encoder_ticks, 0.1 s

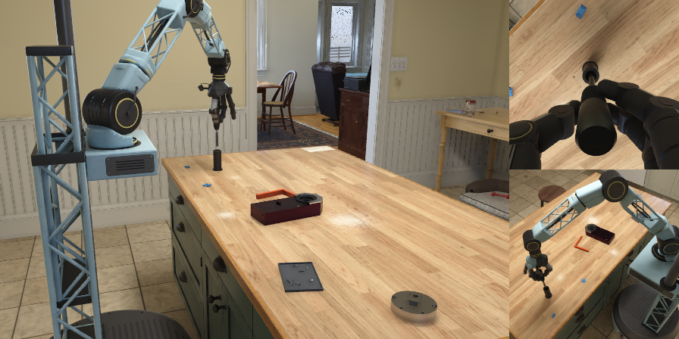R joints -37 40 18 85 -12 54 10, 558 582 1006, 0 6 -100, 68 73 4, 17, tips 0 -23 175, 30 12 177, 0 17 178, -30 95 176. Torso joints 506. Camera -14 -1526 1362, 32 91 -26, 94 -33 0
1631,2507,2256,3017,1914,2662,2162,17,0,-23,175,30,12,177,0,17,178,-30,95,176,506

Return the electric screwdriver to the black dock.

1630,2512,2255,3022,1912,2652,2163,2,0,-3,168,30,-3,170,0,0,171,-30,95,176,506
